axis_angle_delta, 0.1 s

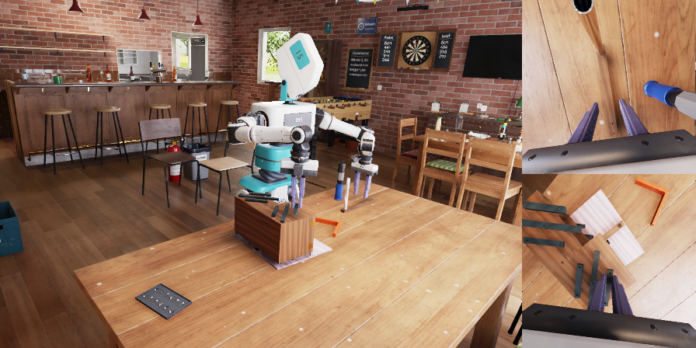R 555 -422 968, 0 0 -100, 79 61 0, 13. L 416 219 827, -1 0 -100, -100 -1 1, 49. Base. Camera 1383 -1339 1457, -71 64 -30, 66 75 4

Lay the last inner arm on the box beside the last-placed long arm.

right position: 0.0 0.0 -0.3; rotation: -0.30 -0.55 0.78 0.2; gripper: 0.6
base: 0.0 0.0 0.0
